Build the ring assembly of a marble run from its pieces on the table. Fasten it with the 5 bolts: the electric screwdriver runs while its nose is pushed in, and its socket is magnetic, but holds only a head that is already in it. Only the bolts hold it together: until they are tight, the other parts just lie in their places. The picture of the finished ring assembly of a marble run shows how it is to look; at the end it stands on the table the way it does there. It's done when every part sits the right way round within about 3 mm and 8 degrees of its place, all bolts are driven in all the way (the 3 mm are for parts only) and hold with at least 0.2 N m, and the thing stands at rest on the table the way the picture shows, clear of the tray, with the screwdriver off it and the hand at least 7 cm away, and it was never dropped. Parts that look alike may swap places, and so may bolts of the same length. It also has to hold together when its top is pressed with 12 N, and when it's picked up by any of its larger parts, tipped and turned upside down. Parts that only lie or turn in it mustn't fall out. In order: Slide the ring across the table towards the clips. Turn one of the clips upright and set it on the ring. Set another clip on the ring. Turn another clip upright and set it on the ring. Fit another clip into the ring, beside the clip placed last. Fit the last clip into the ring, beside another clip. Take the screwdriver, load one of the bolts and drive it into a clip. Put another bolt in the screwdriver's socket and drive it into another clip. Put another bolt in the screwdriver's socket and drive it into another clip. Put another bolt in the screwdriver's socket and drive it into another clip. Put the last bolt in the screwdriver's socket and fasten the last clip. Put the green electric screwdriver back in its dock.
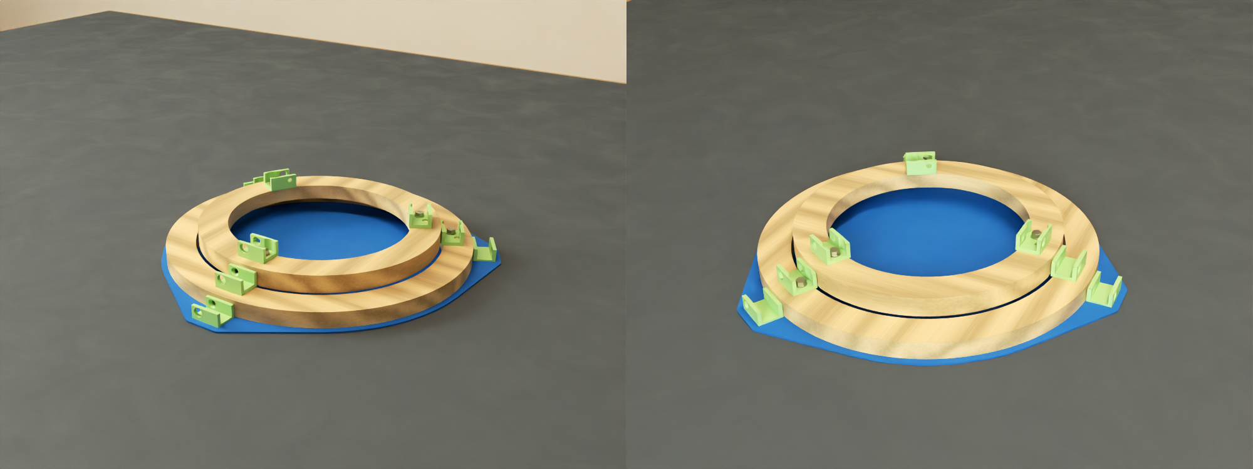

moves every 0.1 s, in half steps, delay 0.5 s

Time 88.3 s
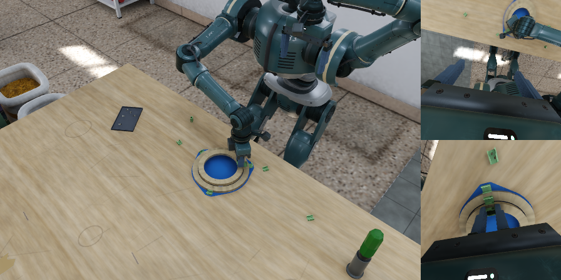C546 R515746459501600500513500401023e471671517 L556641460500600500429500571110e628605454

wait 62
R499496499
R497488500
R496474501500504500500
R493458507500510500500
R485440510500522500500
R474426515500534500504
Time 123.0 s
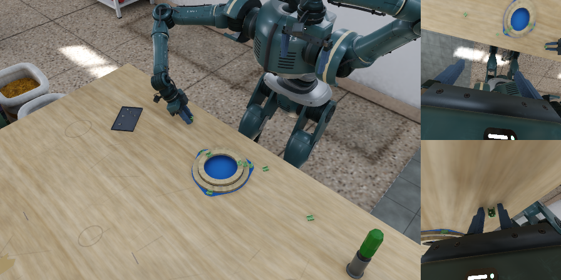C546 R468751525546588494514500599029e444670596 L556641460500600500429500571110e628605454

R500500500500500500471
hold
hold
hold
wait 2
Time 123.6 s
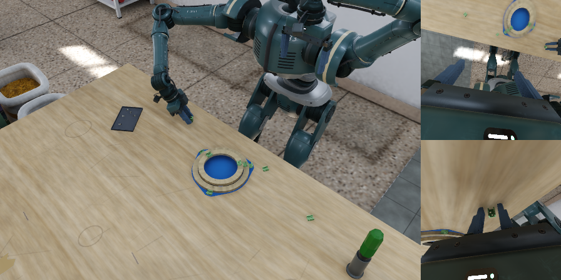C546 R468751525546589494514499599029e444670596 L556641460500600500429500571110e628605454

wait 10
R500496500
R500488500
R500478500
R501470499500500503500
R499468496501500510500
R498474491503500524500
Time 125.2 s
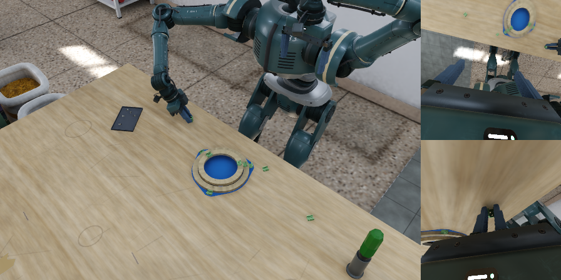C546 R468751525546589494514499599014e444670596 L556641460500600500429500571110e628605454

R494486487507500547500
R493496480512500567500
R487500474514502582500
R486500469513502587500
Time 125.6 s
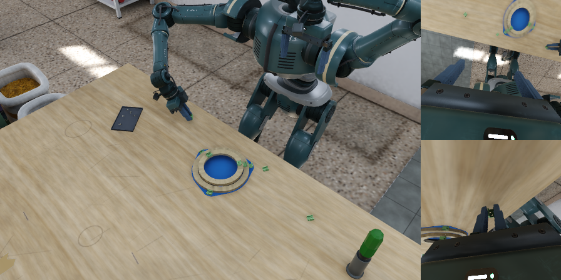C546 R468746525545589494514500599014e444667598 L556641460500600500429500571110e628605454

R485498471513502590500e501488341
R486494469514502592500 Le500500500
R489492470514502592500e542518316
R492492473513502584500 Le499506501
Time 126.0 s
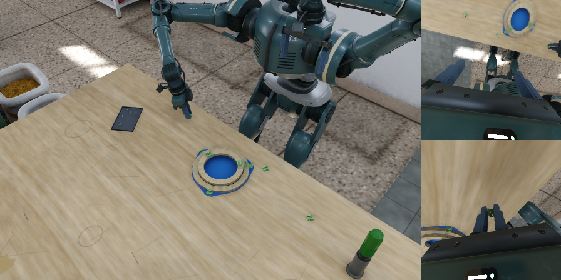C546 R467743522509600500514499599014e442663587 L556641460500600500429500571110e628605454

R494494476509500570500
R498506483507500550500
R499520493504500529500
R499522496502500511500
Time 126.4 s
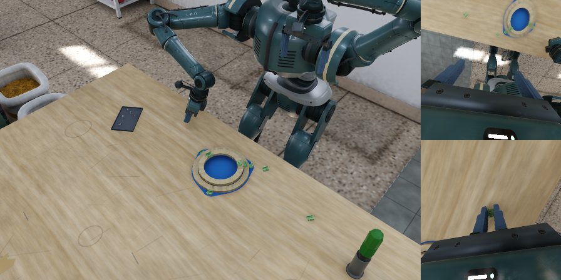C546 R464743516447584510516499599014e446663553 L556641460500600500429500571110e628606454

R500520500
R500514500
R500506500
hold
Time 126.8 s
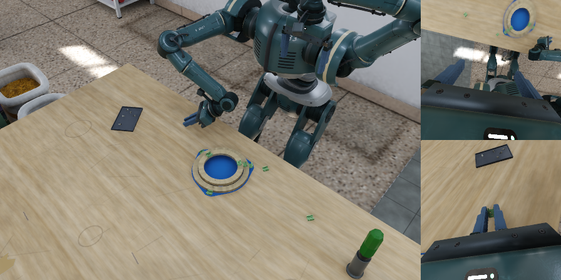C546 R463743511416552514517500599014e456670533 L556641460500600500429500571110e628605454

hold
hold
hold
hold
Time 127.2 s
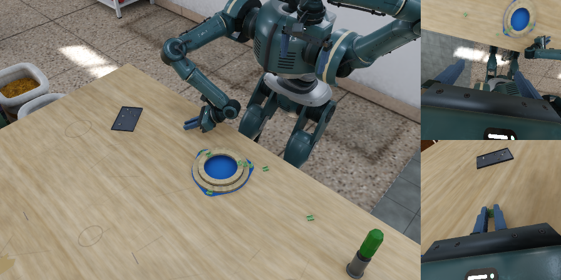C546 R463747511414550514517500599014e457673532 L556641460500600500429500571110e628605454

R500502500
R500508500
R500512500
R500510500
R500508500
R500508500
R500506500
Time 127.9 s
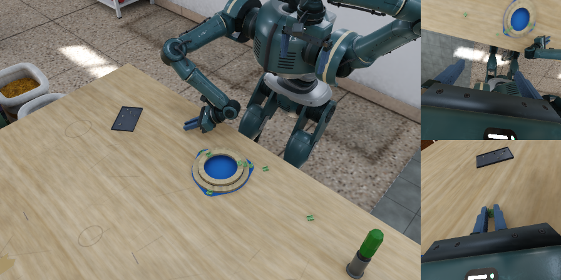C546 R463747511415550515517500599014e458673532 L556641460500600500429500571110e628605454

R500506500
hold
R500500500
hold
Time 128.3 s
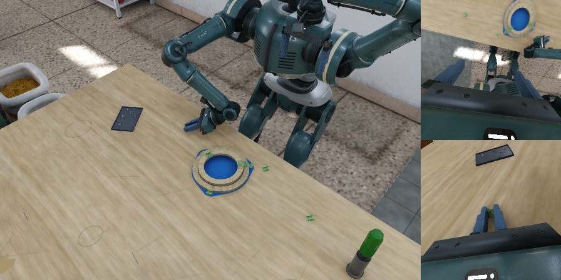C546 R463749511415550515517500599014e458675532 L556641460500600500429500571110e628605454

hold
hold
hold
hold
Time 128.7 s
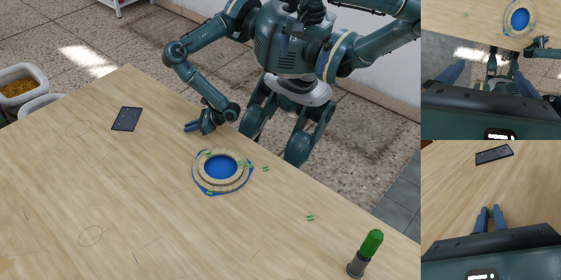C546 R463750511414550515517500599014e458675532 L556641460500600500429500571110e628605454

hold
hold
R500500500500500500515
R500500500500500500513
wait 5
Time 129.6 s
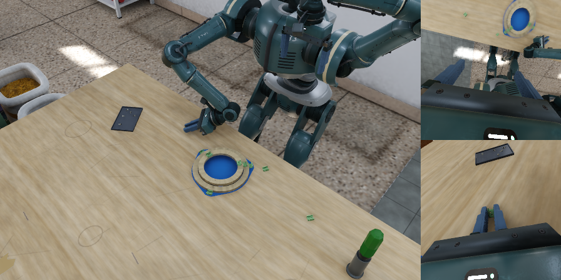C546 R463750511415550515517500599021e458675532 L556641460500600500429500571110e628605454

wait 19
R500496500
R500492500
R500482500499500496500
R500474500499498490505
R500472500496496471500
R501474499494492451500
R503474497493488432500
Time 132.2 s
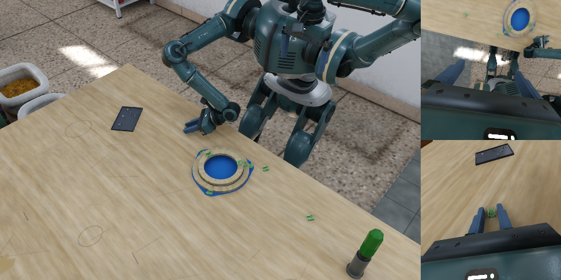C546 R463749511415550514517500599027e458674532 L556641460500600500429500571110e628605454

R507476496492484419500
R509478495496474420500
R509482495500460431504
R506490495503442449500e491486586
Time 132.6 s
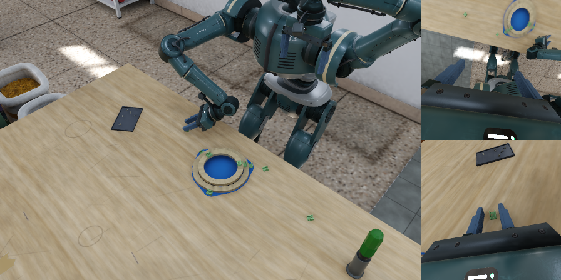C546 R463744511422562512515500599032e451666541 L556641460500600500429500571110e628605454

R502500496506426468500
R500508500507416481497
R499512501508410485500
R497512503509408489500e501498510
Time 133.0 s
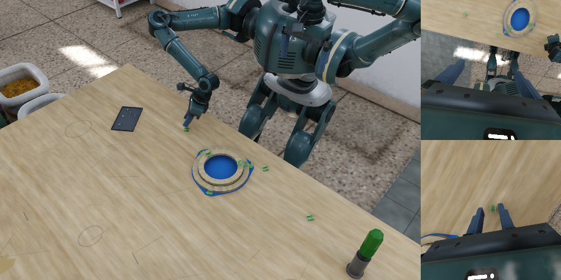C546 R465739510465594501498499600032e442657569 L556641460500600500429500571110e628605454

R497510503509408492500
R499512501510414494500
R497514503509424495500
R497520503509444498500
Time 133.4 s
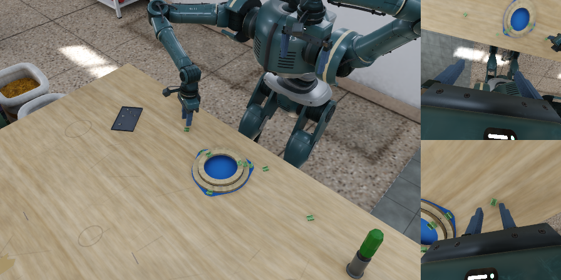C546 R465739510489599494448500585033e442657577 L556641460500600500429500571110e628605454

R500522503504466499500
R501520501503484500500
R500514500
R499508499e500496494
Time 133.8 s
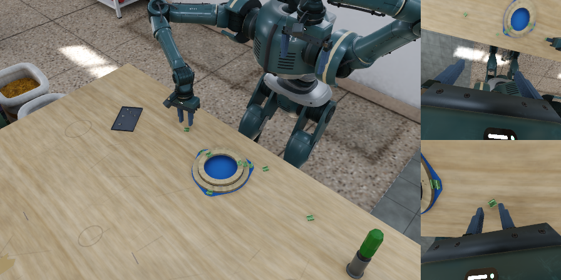C546 R465742510498600497407500538033e442657577 L556641460500600500429500571110e628605454

hold
R500500500
hold
hold
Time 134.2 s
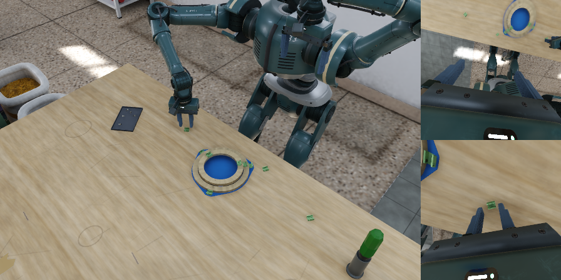C546 R464746511500600500401500516033e442659575 L556641460500600500429500571110e628605454

hold
hold
hold
hold
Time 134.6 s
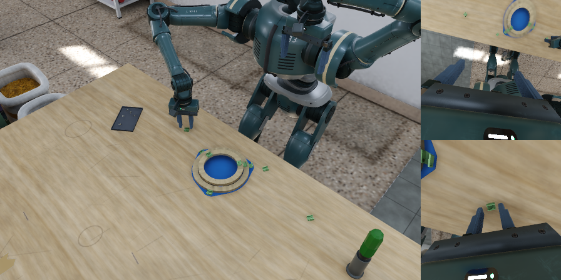C546 R464746511499600500401500517033e442658574 L556641460500600500429500571110e628606454

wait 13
R500502500
R500506500
R500510500
R500512497
R500512497
R499512499
R499512499
R500510500
R500510500
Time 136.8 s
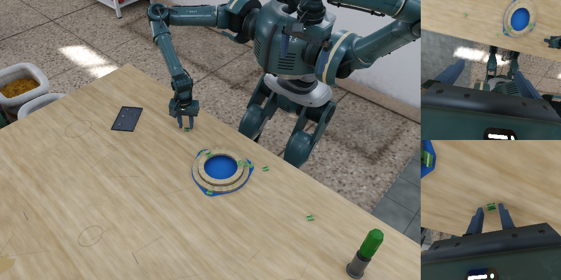C546 R464748511499600500401500517033e442659573 L556641460500600500429500571110e628606454

R500508500
R500506500
R500504500
R500506500
